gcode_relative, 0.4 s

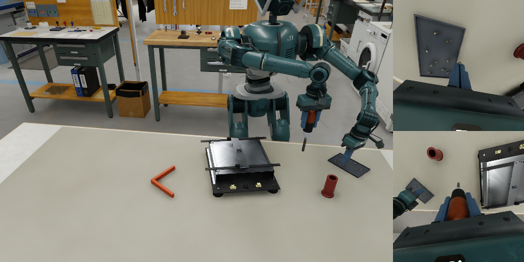R 551 -1 257, 0 0 -100, 0 -100 0, 34. L 535 213 48, -1 -19 -98, 46 -87 17, 2. Base. Camera 1438 -528 822, -84 9 -53, 11 99 -2

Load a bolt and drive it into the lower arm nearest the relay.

T1 G91 G1 X0.0 Y0.0 Z0.0 A0.0 B0.0 C0.0 S0.0
T2 G91 G1 X1.3 Y-27.3 Z8.4 A-6.0 B12.0 C32.3 S0.3
